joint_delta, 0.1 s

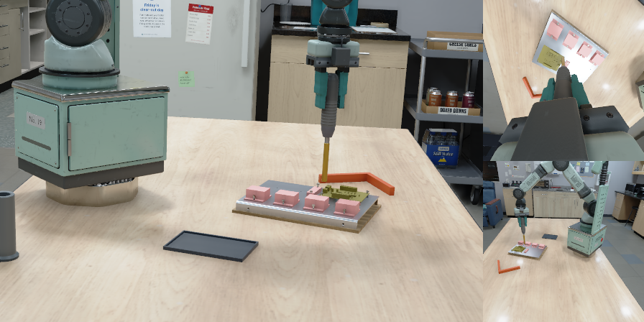R joints -48 37 -5 96 4 47 64, 368 328 232, 0 0 -100, -39 -92 0, 31. Camera 1439 -890 502, -71 66 -24, 67 74 4

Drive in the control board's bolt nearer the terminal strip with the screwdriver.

R475531489459486538528469
